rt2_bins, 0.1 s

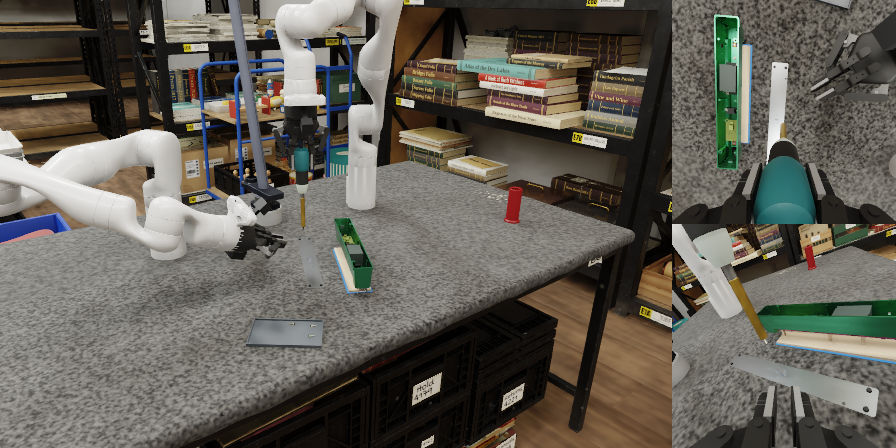R 364 -175 106, -19 90 -40, 95 6 -32, 12. L 333 -79 280, 0 0 -100, -40 -92 0, 37. Camera 1412 -773 628, -75 55 -37, 59 81 1

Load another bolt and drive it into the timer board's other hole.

0 136 125 127 116 150 113 223 134 144 127 128 128 125 174
